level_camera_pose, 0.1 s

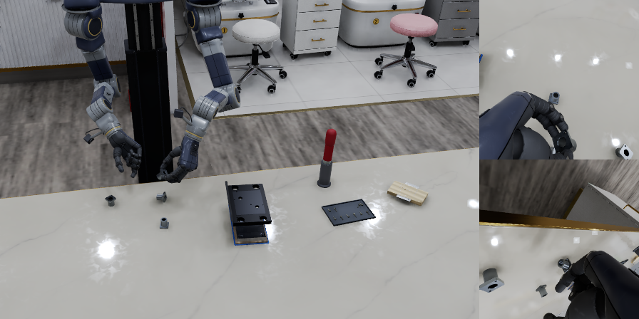R -344 1056 1447, 19 23 -95, 68 67 30, 18, tips 15 24 125, 15 70 125, 6 44 74, -10 40 66, -21 39 59. L -213 1021 1402, -75 66 3, -33 -41 85, 22, tips 15 -30 124, 24 -66 125, 6 -67 125, -10 -43 56, -22 -42 51. Base. Camera 1149, 1 57 82, 100 -2 0
R414764612519523405568567530018t500500500i500500500m500500500r500500500l500500500 L447755600425566503467459585022t500500500i500500500m500500500r500500500l500500500 B500500500

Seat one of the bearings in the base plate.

R409763613511534407578556529018i501500500 L458755600434575493445458573007t502486496i499508498m500508498r499500500l501501501
